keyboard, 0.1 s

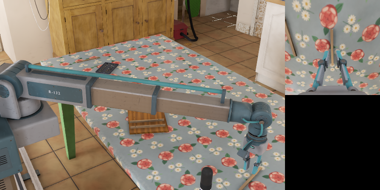R 382 845 932, 0 100 0, -74 0 68, 20. Base. Camera 914, -1 50 87, 100 2 0

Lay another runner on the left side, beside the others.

> d1 f9 w1 e1
